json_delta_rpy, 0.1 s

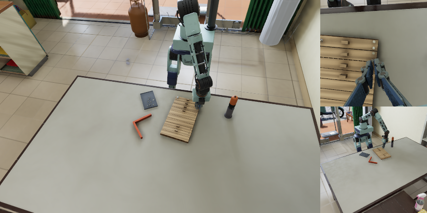R 461 128 52, -19 -4 -98, -21 98 0, 6. Base. Camera 1201 130 1025, -57 -20 -80, -23 97 -8

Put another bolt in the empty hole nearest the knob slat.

{"arm": {"position": {"x": -0.8, "y": -0.7, "z": -2.0}}}
